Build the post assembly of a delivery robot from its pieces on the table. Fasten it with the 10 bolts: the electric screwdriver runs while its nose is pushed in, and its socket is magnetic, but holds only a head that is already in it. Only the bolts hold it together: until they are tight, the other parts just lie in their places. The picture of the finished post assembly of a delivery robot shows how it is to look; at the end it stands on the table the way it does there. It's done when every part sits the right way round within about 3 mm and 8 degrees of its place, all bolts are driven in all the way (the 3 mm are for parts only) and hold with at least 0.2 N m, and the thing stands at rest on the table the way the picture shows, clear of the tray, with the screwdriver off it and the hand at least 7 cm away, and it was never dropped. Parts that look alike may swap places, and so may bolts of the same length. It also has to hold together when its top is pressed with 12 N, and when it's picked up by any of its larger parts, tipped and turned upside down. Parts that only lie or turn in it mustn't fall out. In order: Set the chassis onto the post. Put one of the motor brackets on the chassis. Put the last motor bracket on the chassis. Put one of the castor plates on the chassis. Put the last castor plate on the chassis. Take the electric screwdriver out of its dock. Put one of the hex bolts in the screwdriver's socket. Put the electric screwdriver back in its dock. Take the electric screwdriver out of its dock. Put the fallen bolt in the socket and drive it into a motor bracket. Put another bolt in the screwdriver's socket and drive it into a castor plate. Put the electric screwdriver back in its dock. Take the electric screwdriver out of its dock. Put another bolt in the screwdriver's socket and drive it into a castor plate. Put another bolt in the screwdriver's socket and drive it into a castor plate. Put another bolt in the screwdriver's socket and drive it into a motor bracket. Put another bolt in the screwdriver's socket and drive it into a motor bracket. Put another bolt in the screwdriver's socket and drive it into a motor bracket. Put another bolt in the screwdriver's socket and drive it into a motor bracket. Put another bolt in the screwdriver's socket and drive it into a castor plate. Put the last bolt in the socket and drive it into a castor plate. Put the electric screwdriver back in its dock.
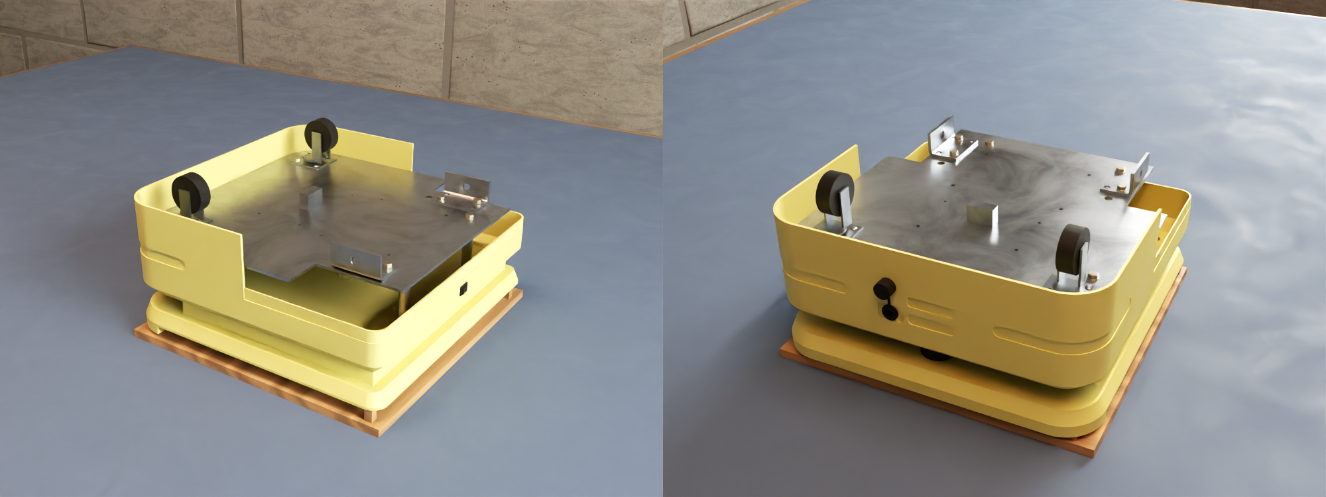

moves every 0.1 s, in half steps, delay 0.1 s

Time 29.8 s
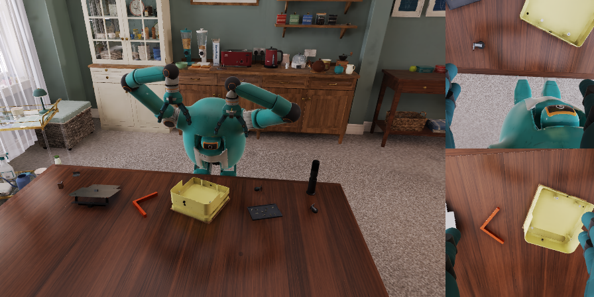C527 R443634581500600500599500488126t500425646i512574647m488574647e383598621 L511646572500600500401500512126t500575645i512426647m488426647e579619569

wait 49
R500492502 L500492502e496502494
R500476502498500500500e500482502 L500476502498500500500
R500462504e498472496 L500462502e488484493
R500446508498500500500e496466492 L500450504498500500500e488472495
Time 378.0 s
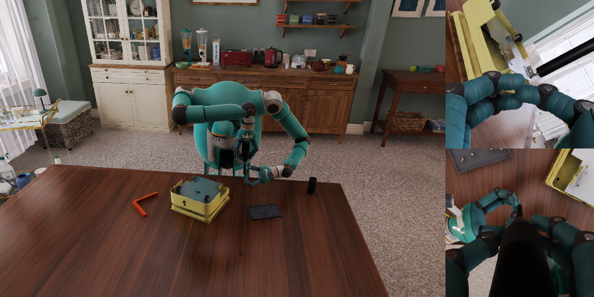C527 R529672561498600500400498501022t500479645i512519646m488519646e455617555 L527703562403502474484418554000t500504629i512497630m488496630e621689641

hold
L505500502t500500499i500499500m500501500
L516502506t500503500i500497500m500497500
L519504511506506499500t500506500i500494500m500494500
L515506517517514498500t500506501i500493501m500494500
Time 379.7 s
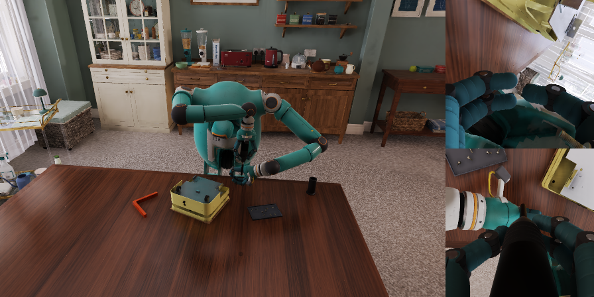C527 R527672560496600498400496502023t500482645i512522647m488522646e455617555 L513709571420549535443419485004t500511629i512489631m488490630e625667586

L522494463517488439500
Rt500528485i500474490m500471487 L530494457514484438500
Rt500530484i500478492m500473487 L538498450510478442500
Ri500479494m500474488 L546500443504472443500
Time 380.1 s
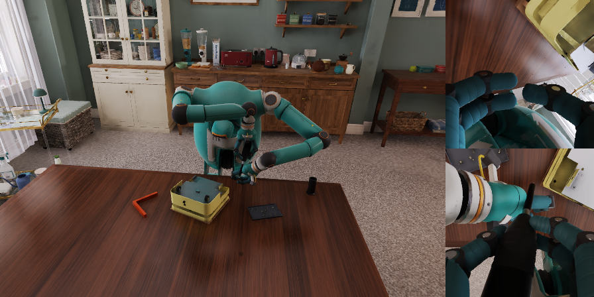C527 R528671560497600498400497502023t500479646i512518644m488519646e456616555 L519710565442574535418452468004t500511629i512489631m488490630e621655572

Rt500532483 L547508437498468445500t500501500
Rm500473487 L547516431495464449500
Rt500531484 L547522431492462455500
Ri500478491 L549526432487460460500
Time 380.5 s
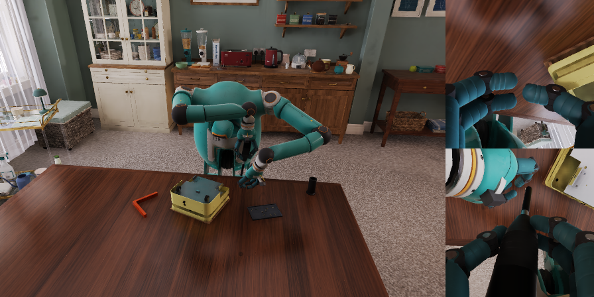C527 R529672561498600499400498501022t500480645i512518646m488520646e455617555 L531712551468592524417485447005t500512629i512489631m488490630e617646565

L550526434484460463500
L549526432482460467500
L541524442482468473500
L530516461489478481500
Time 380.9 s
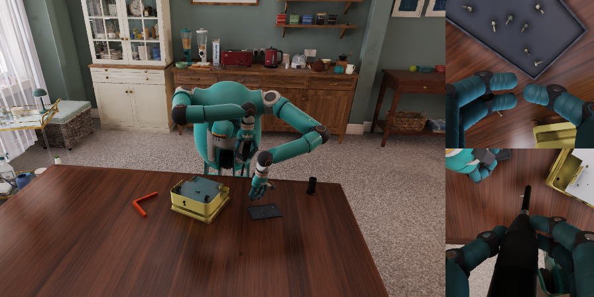C527 R529672561499600500400499501022t500479646i512518646m488520646e455617555 L542718535491599507435499424005t500512629i512489631m488490630e614644562

L516508479493486490500
hold
L500500500499500498500
hold
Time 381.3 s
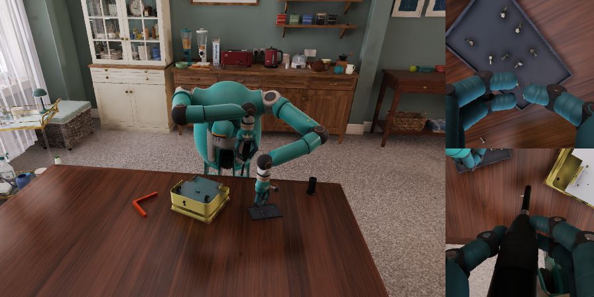C527 R529672561499600500400499501022t500479646i512518646m488520646e455617555 L547720529499600500444500417005t500512629i512489631m488490630e613644561

hold
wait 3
Ri500478492
hold
hold
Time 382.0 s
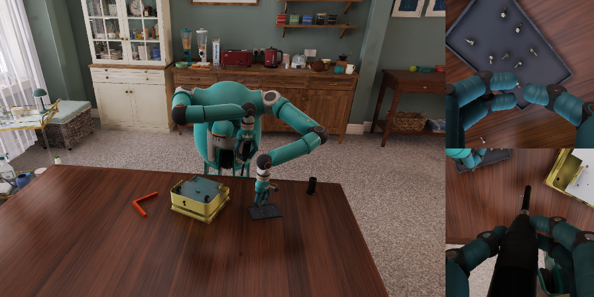C527 R529672561499600500400499501022t500479646i512518646m488520646e455617555 L547720529500600500444500417005t500512629i512489631m488490630e612644560

hold
hold
hold
hold
hold
hold
hold
hold
Rm500472486
Ri500479492
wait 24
Rt500531484
hold
hold
hold
hold
hold
hold
hold
hold
hold
hold
hold
Ri500480493
hold
hold
hold
hold
hold
L502500499
L510494497
L522484494
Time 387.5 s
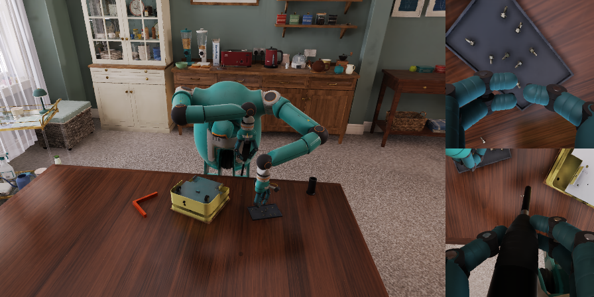C527 R529672561499600500400499501022t500480645i512518646m488520646e455617555 L547720529500600500444500417005t500512629i512489631m488490630e612644560

L534470488
L545460483
L549456483500498500500
L553454486500494500500
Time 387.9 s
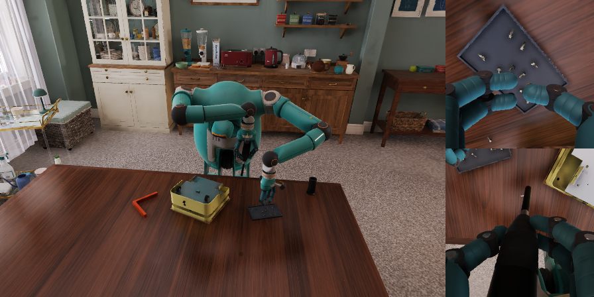C527 R529672561499600500400499501022t500480645i512518646m488520646e455617555 L554714527500600500444500417005t500512629i512489631m488490630e617639563

L559446503500486500500
L564438518500480500500
L568438527500476500500
L571438528500472500500
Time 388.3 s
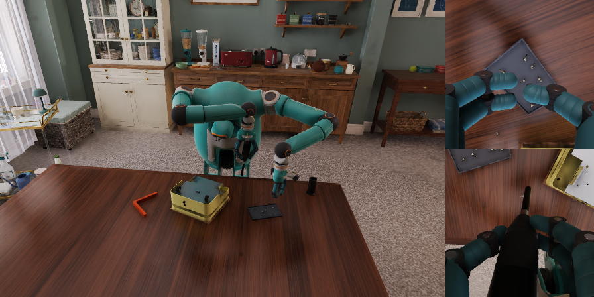C527 R529672561499600500400499501022t500480645i512518646m488520646e455617555 L567702527500600500452499412005t500512629i512489631m488490630e626630570

L571436528502472499500
L570436531502472499500
L570434531502472499500
L572434530500474500500
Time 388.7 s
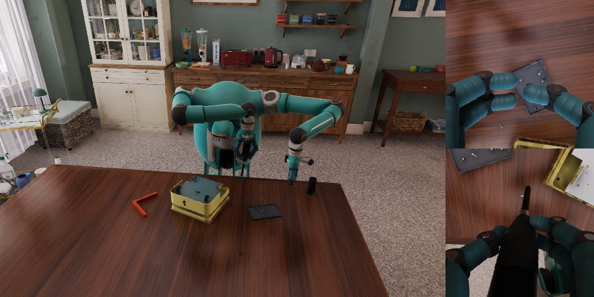C527 R529672561499600500400499501022t500480645i512518646m488520646e455617555 L582688533500600499471499404005t500512629i512489631m488490630e636618584

L571436528500474500500
L571438528503474501500
L569436529503472501500
L562440528500474500500
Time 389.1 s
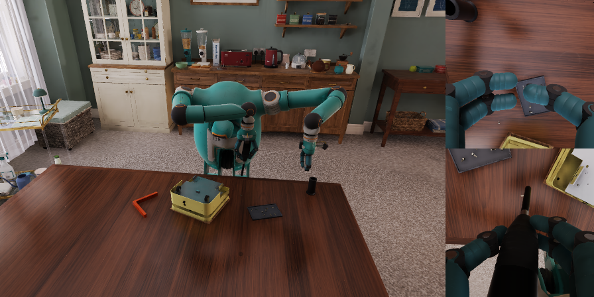C527 R529672561499600500400499501022t500480645i512518646m488520646e455617555 L600672540499600500494500400005t500512629i512489631m488490630e642604604

L548454521499480498500
L531470514502488499500
L514486506
hold
